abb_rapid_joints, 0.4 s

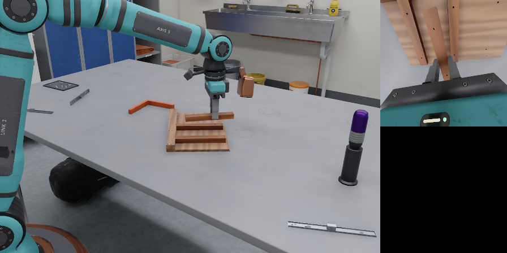R joints 6 11 99 0 69 19, 751 -72 77, 0 -1 -100, 43 90 0, 21. Base. Camera 89 -969 526, 49 77 -41, 84 -54 -1
MoveAbsJ [5.9,11.3,99.3,-0.2,68.9,19.4], vmax, fine, tool0;
g_MoveTo 21.3;
Set_base [0.0,0.0,0.0];

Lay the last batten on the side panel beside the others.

MoveAbsJ [-2.1,14.3,95.1,-0.1,70.4,32.5], vmax, fine, tool0;
g_MoveTo 11.5;
